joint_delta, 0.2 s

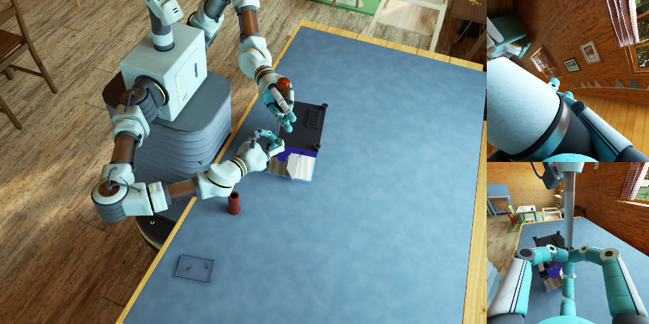R joints 103 71 -101 114 -18 32 -146, 495 -167 1111, 34 93 -12, 79 -35 -50, 0, tips 0 -7 132, 5 5 132, -7 4 132. L joints 153 -9 -133 100 15 -40 81, 546 -227 1280, 73 -69 -3, 69 73 1, 25, tips 0 -20 140, 17 -15 157, -16 -9 156. Torso joints 288. Base. Camera 718 -947 2034, -24 57 -79, 92 40 1

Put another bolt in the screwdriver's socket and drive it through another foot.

R502500500500499500502500t500508494i490493491m511494491 L499499501502503492503495t504486489i495510498m500509498 B500500500
